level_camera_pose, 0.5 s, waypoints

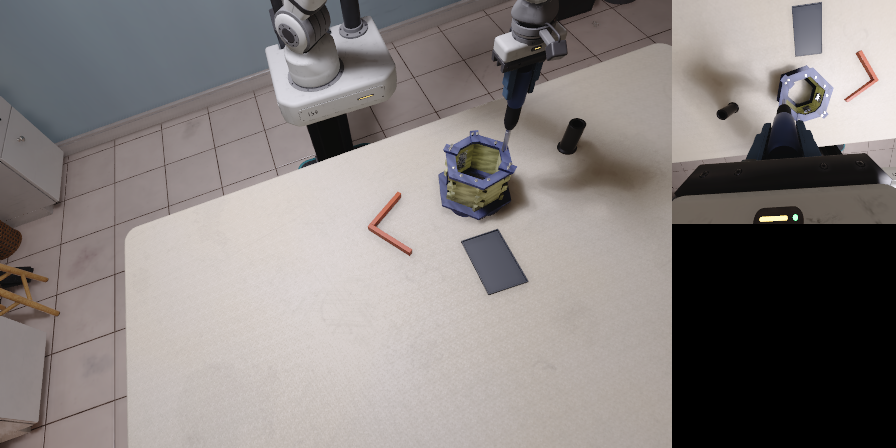R 259 618 647, 1 100 -3, -97 0 -24, 34. Base. Camera 937, -15 85 51, 98 17 0
R565655412501600497403500476034 B500500500

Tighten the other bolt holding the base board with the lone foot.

R565656412501600497403500476020
